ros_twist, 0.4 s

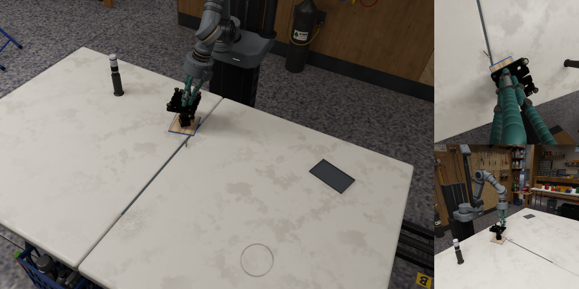R 539 60 166, 19 -21 -96, 52 -81 28, 19. Base. Camera 1547 648 1098, -65 -29 -71, -44 90 4

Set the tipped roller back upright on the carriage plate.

twist: {linear: {x: 0.002, y: 0.015, z: 0.000}, angular: {x: -0.53, y: -0.43, z: -0.70}}
gripper: {position: 0.000}
cmd_vel: {linear: {x: 0.000, y: 0.000}, angular: {z: 0.000}}
